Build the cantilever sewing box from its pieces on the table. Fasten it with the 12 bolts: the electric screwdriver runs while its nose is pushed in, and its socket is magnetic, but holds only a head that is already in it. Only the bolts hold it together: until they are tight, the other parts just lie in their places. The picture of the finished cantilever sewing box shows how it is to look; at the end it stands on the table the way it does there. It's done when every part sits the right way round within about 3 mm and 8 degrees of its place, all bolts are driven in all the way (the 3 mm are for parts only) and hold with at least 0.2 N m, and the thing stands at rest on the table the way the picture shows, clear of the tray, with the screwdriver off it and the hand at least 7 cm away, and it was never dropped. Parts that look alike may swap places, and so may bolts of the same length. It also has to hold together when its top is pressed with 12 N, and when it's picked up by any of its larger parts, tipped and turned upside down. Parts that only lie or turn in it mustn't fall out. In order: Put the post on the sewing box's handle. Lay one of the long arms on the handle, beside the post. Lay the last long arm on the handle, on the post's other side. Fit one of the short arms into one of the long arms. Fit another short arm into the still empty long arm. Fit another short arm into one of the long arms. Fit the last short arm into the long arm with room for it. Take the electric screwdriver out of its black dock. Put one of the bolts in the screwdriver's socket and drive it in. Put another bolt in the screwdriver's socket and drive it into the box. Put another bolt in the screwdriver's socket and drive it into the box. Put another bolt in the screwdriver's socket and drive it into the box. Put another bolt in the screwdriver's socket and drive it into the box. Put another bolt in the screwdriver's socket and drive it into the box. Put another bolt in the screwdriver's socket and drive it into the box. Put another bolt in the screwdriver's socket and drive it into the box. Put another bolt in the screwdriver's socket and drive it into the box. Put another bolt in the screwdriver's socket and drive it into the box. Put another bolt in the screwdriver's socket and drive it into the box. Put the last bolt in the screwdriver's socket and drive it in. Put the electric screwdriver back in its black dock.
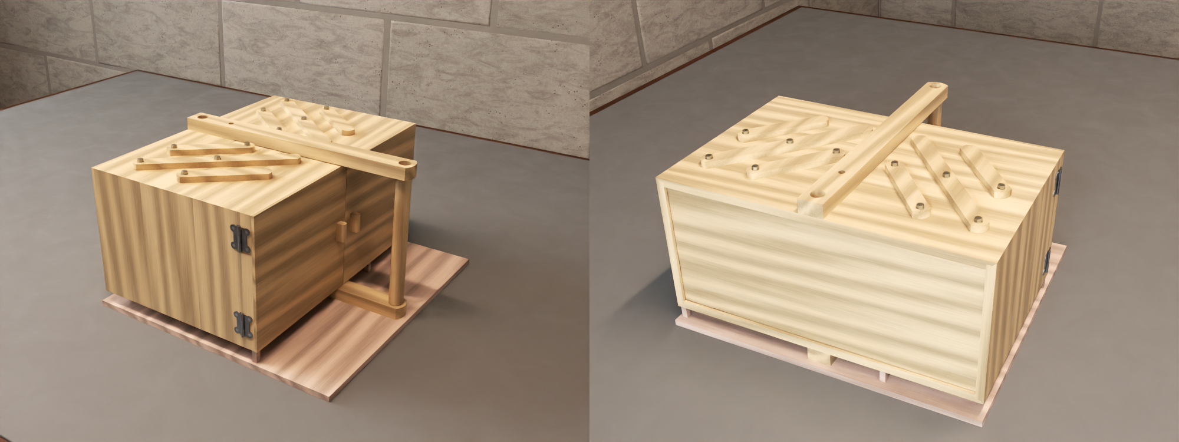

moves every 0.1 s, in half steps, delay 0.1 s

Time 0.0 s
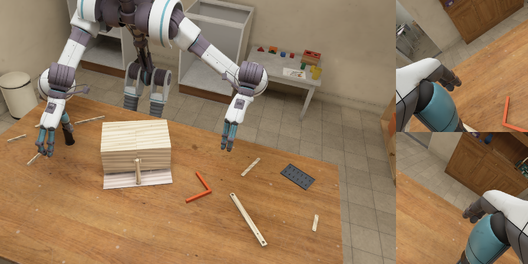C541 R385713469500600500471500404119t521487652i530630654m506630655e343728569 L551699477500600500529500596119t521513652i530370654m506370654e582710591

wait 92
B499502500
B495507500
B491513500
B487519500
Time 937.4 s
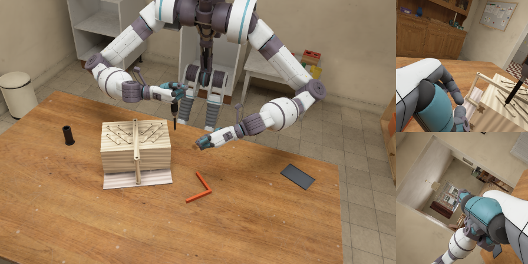C541 R506680529589493546546498411000t570623596i532547575m507544571e386715620 L522732502432564536555510583000t524454633i527430635m508446593e662707576

R461518524498518507500 L446498527481520472500e462500445
R477518515499512504500 L446500527481520472500
R492516507 L446502529481520472500
R498512501 L445502532481520472500
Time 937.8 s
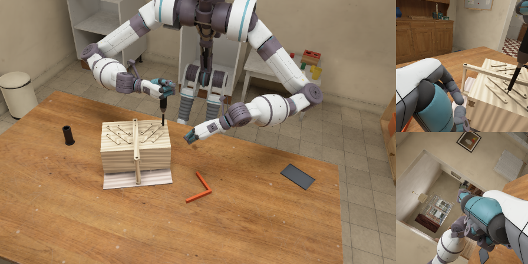C541 R498683535595497532532499405000t570623596i532547575m507544571e377711636 L511733508452581534568510573000t524454633i527430635m508446593e655708565

R500506500 L443500532481520472500
L444498530482520474500
L449498526482516476500
R500498500 L459498523485514479500
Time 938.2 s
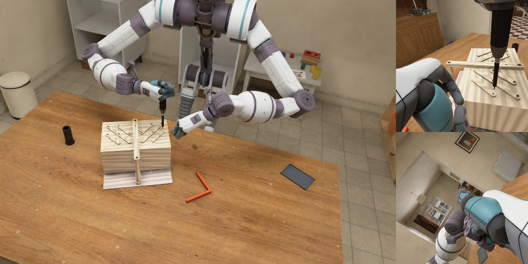C541 R498685535595497531531499405000t570623596i532547575m507544571e378712637 L501734515473592528579504561000t524454633i527430635m508446593e642710554

L472500517490510486500
R502498499499502502500 L482500510493508492500
hold
hold
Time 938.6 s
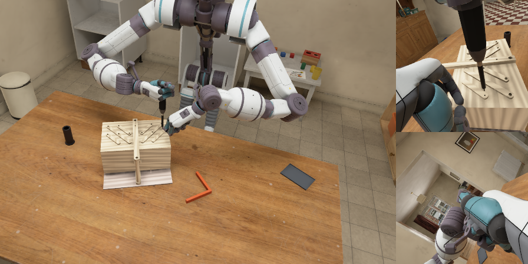C541 R498685535595497531531499405000t570623596i532547575m507544571e378712637 L495735518485596522584500555000t524454633i527430635m508446593e633711548

hold
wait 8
R500500500
R500504500
R500510500
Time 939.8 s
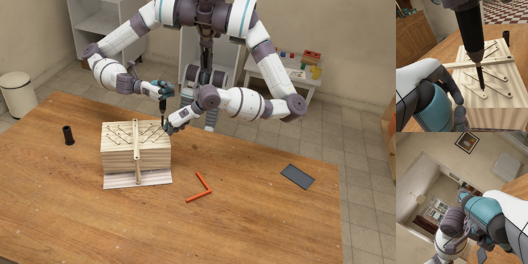C541 R498685535595497531531499405000t570623596i532547575m507544571e378712637 L495734518486596522584500554000t524454633i527430635m508446593e632711547

R500516500
R500516500
R500516500
R500512500
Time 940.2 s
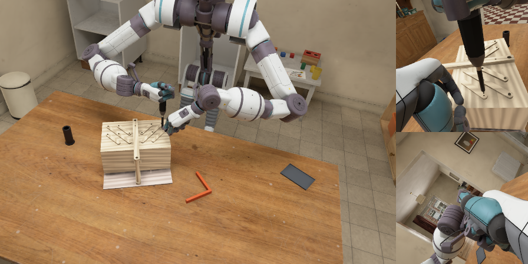C541 R498688535595497531531499405000t570623596i532547575m507544571e379713638 L495734518486596522584500554000t524454633i527430635m508446593e632711547

R500508500
R500504500
R500504500
hold
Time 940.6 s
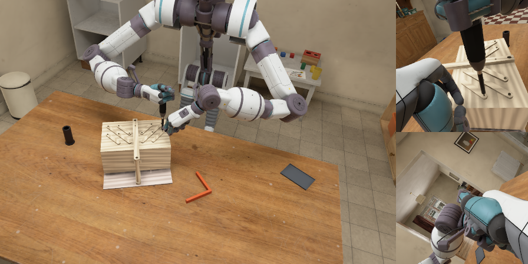C541 R498690534595497531531499405000t570623596i532547575m507544571e379715638 L495734518486596522584500554000t524454633i527430635m508446593e632711547

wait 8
R500500500
R500504500
R500506500
R500506500
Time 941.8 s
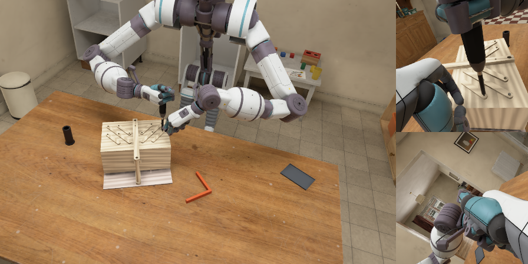C541 R498691534595497531531499405000t570623596i532547575m507544571e380715639 L495734518486596522584500554000t524454633i527430635m508446593e632711547

R500506500
R501506502
R501508502
R500506500
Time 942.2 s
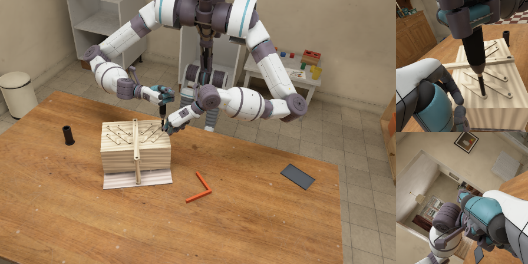C541 R498692534595498531531499405000t570623596i532547575m507544571e380715639 L495734518486596522584500554000t524454633i527430635m508446593e632711547

hold
hold
L498500501
R500504500e528538510
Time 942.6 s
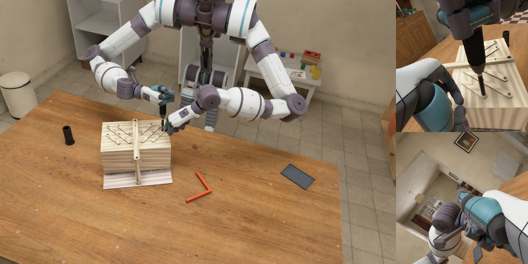C541 R498692534595499531531499405000t570623596i532547575m507544571e380715639 L495734518486596522584500554000t524454633i527430635m508446593e632711547

R500506500
hold
hold
R499506498
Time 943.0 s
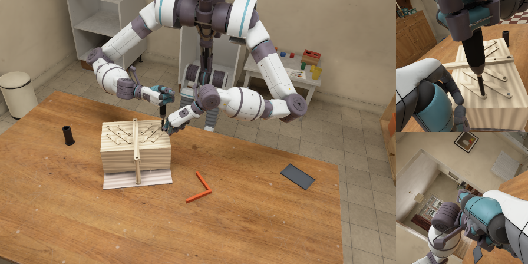C541 R498692535595499530530499405000t570623596i532547575m507544571e383719640 L494734518486596522584500554000t524454633i527430635m508446593e632711547

hold
hold
hold
R500506500
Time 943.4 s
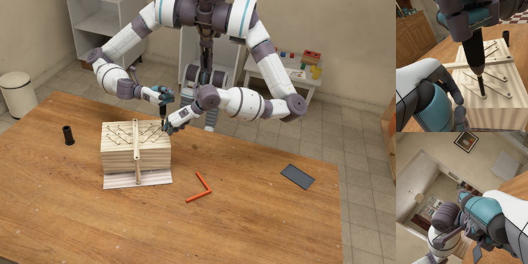C541 R498693534595499531531499405000t570623596i532547575m507544571e383719640 L494735518486596522584500554000t524454633i527430635m508446593e632711547

L503496497
L507492496499498498500t500502500i500499500
L520484496t500505500i499495500
L534480494498496499500t500508500i499492500
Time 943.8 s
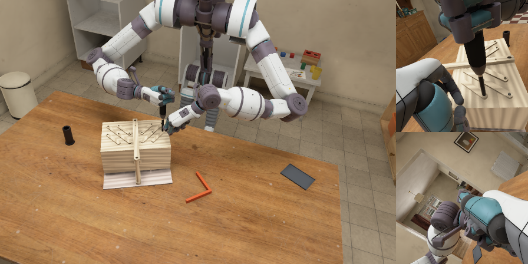C541 R498693535595499531531499405000t570623596i532547575m507544571e383719640 L495734518486597522584500555000t524454633i527429635m508446593e633711547

L553474490497492497500t500507500
R500506500 L569470487496490495500
L583468483496488495500
L590472481496488495500
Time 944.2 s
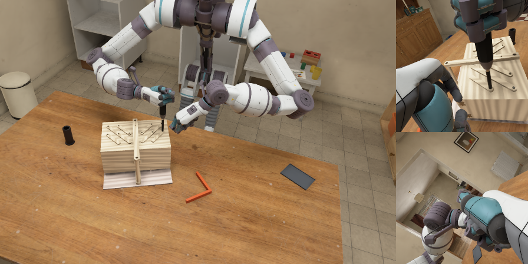C541 R498693535595499531531499405000t570623596i532547575m507544571e383720640 L505729516487597519581500559007t524462633i526422635m508446593e641705549

L592472480494488494500
L592468480494488494500
R499506498 L591468483496486493500
L591468483496486493500
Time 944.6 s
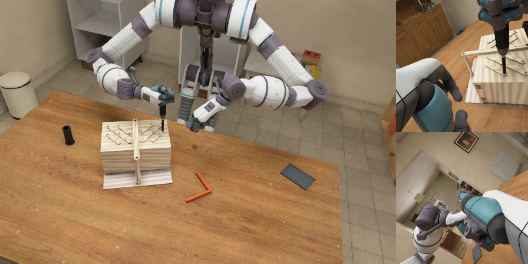C541 R498693535595499530530499405000t570623596i532547575m507544571e383720640 L524722512489598514575499566008t524462633i526421635m508446593e657694556

R500506500 L593470482496488493500e572420543
L595472483496488493500
L595470483494488494500
L593470484494486495500
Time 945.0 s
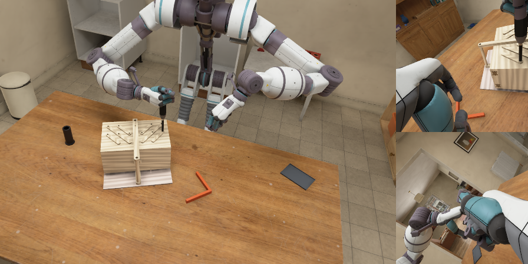C541 R498693535595499530530499405000t570623596i532547575m507544571e383720640 L544716508492599509569498573008t524462633i526421635m508446593e671678566

L595468481494486495500
L597468481496488493500
R499506498 L595470481496488493500
L590472481496488495500
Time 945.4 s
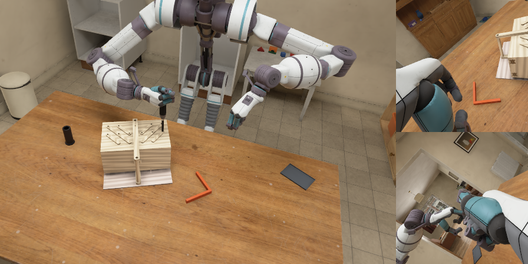C541 R498693535595499530530499405000t570623596i532547575m507544571e383720640 L564710505496600504561499579008t524462633i526421635m508446593e683657578

L580476482496488495500
L569478485496490495500
R500506500 L549484489497492497500
L534488494498496499500
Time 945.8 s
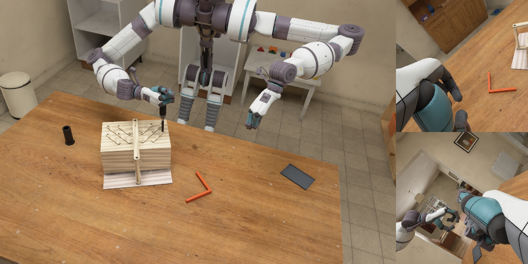C541 R498694535595499531531499405000t570623596i532547575m507544571e383720640 L581704501499600501555499584008t524462633i526421635m508446593e688636589

R499506498 L516494497
R499506498 L506498498
hold
hold
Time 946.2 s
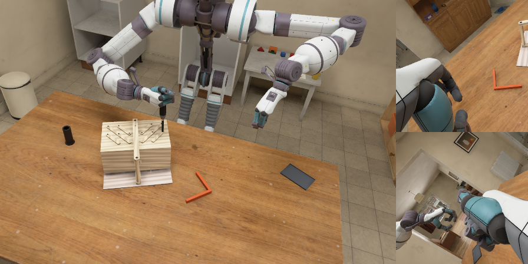C541 R498694535595499531531498405000t570623596i532547575m507544571e383720640 L585703500500600500553500585008t524462633i526421635m508446593e689630593

hold
hold
hold
R499506498
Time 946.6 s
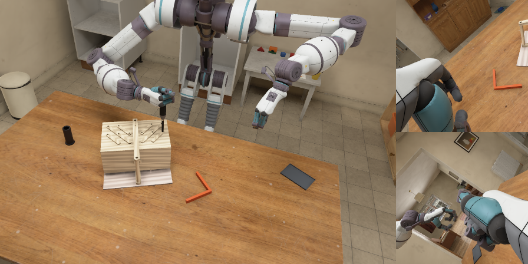C541 R498694535595499531531498405000t570623596i532546575m507544571e383720640 L585703500500600500553500585008t524462633i526421635m508446593e689630593

hold
hold
hold
hold
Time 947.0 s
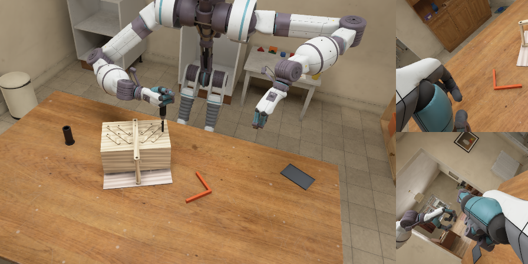C541 R498694535595499531531498405000t570623596i532547575m507544571e383720640 L585703500500600500553500585008t524462633i526421635m508446593e689630593

hold
hold
hold
hold
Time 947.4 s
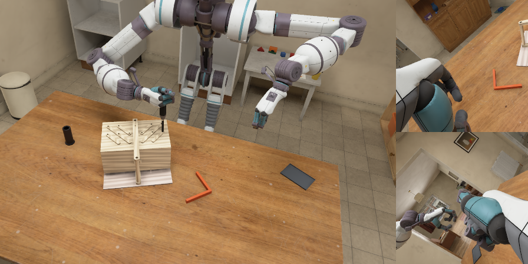C541 R498694535595499531531498405000t570623596i532547575m507544571e383720640 L585703500500600500553500585008t524462633i526421635m508446593e689630593

hold
hold
hold
hold
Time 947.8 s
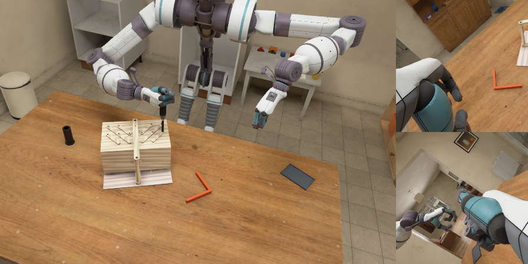C541 R498694534595499531531498405000t570623596i532547575m507544571e383720640 L585703500500600500553500585008t524462633i526421635m508446593e689630593

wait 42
R500504500
R500498500
R496488499
R493476496499502498500
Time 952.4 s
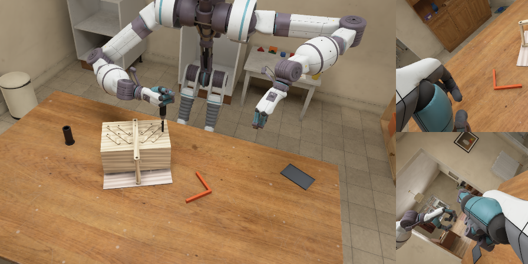C541 R498694535595499531531499405000t570623596i532547575m507544571e383720640 L585703500500600500553500585008t524462633i526421635m508446593e689630593

R483458493495504497500
R473440487489508497500e489486499
R457436482484514496500
R440432476480518496500
